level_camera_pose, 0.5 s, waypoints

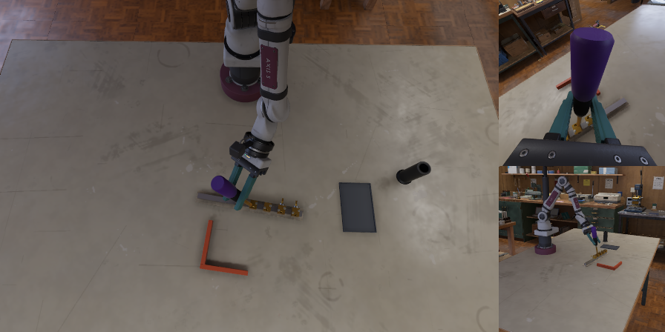R -33 636 113, -37 62 -69, -72 28 63, 29. Camera 781, 1 95 30, 100 -1 0
R492659278463562431428528563029

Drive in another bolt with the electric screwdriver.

R490658279466563430430532563000
